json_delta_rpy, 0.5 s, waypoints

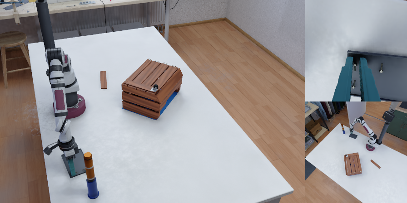R -60 -463 17, 1 -13 -99, -10 99 -13, 11. Camera -82 -1475 1144, 28 74 -61, 94 -35 2

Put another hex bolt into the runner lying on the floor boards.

{"arm": {"position": {"x": -0.1, "y": -0.2, "z": 4.2}, "grip": 0.00}}
